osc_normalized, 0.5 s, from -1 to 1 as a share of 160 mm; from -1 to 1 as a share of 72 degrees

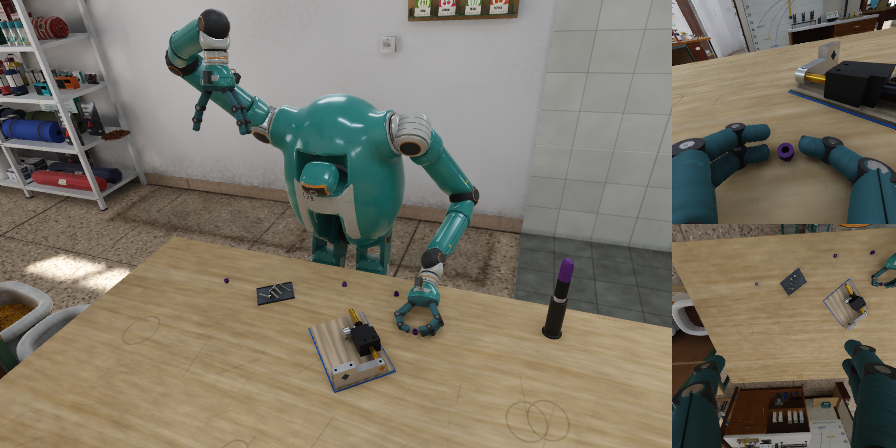R 344 -160 542, 26 0 -96, 0 100 0, 126, tips 0 -75 146, 12 74 147, -12 74 147. L 379 347 14, 94 0 -35, -7 -98 -19, 27, tips 0 23 130, 12 -21 130, -12 -21 131. Base. Camera 1221 555 906, -77 -37 -53, -38 92 -9

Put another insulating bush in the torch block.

[0.000, 0.000, 0.000, 0.000, 0.000, 0.000, -1.00, 0.000, 0.000, 0.000, 0.000, 0.000, 0.000, 0.000, 0.000, 0.000, -0.108, -0.112, 0.134, 0.007, 0.060, -0.104, 0.57, 0.000, 0.000, 0.000, 0.000, 0.000, 0.000, 0.000, 0.000, 0.000, 0.000, 0.000, 0.000]
